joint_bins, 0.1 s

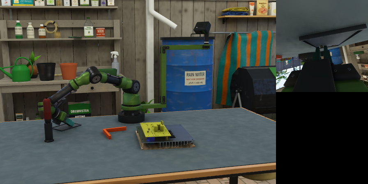R joints 50 67 -36 70 -33 120 -76, 74 -374 24, -52 59 -61, -75 -66 0, 14. Camera 1863 -316 510, -97 19 -17, 19 98 -1

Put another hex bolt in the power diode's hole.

128 128 128 128 128 128 128 38
